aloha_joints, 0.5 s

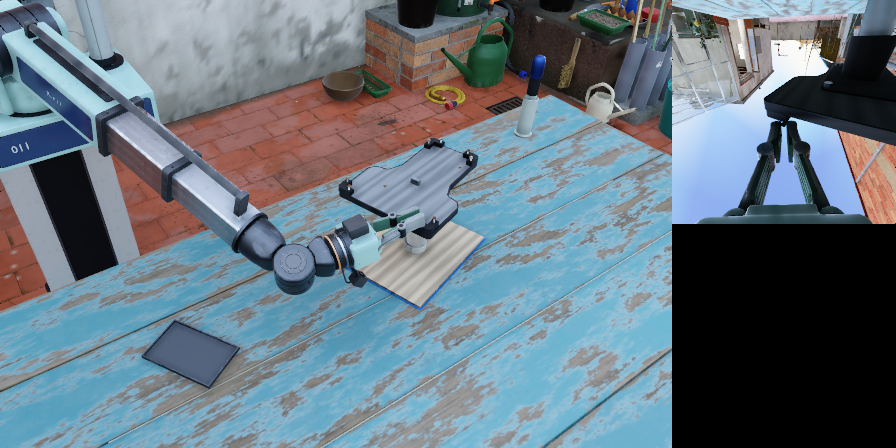R joints -19 73 141 141 108 -66 66, 757 460 218, 15 98 15, -99 16 -2, 6. Torso joints 665. Base. Camera 1346 -88 878, -64 42 -65, 55 84 0
[-0.339, 1.282, 0.141, 0.141, 1.883, -1.145, 1.155, 0.06, 0.665, 0.000, 0.000, 0.000]

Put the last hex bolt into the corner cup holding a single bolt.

[-0.339, 1.282, 0.141, 0.141, 1.883, -1.146, 1.156, 0.22, 0.665, 0.000, 0.000, 0.000]
